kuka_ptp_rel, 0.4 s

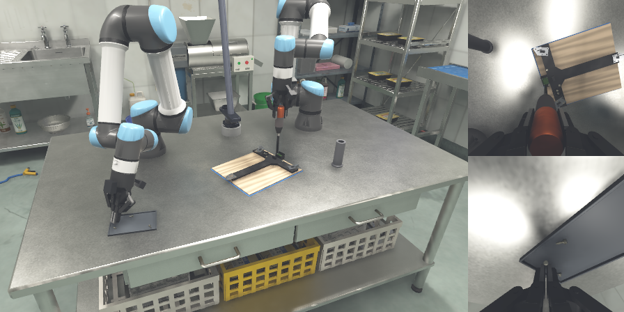R joints -30 19 135 176 99 21, 535 -587 30, 24 -33 -91, 80 60 0, 2. L joints 32 -11 120 111 90 32, 326 96 215, 2 -1 -100, 0 -100 1, 35. Camera 1451 -522 700, -82 31 -48, 35 94 0

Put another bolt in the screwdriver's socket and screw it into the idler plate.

R: PTP_REL {A1 1.22, A2 -7.27, A3 -1.40, A4 -13.27, A5 -1.09, A6 2.24}
R: GRIP(0.0)
L: PTP_REL {A1 0.00, A2 0.49, A3 0.94, A4 1.42, A5 -0.01, A6 0.00}
L: GRIP(0.3)
